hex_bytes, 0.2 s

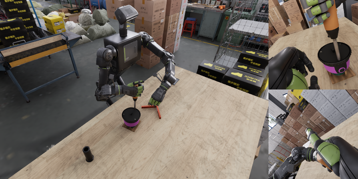R 38 575 759, 67 5 74, 74 2 -68, 0, tips 69 94 79, 22 51 84, 5 49 84, -12 46 84, -30 56 84. L 101 732 722, -42 90 -8, 42 27 87, 2, tips 17 -35 106, 18 -59 108, 7 -43 74, -10 -40 66, -21 -39 59. Base. Camera 884, -1 64 77, 100 1 0

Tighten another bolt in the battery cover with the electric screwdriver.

800800800800800800FFF800800800800800800800800800800800800800800800800800800800800800FB5800800800800800800800800800800800800800800800800800800
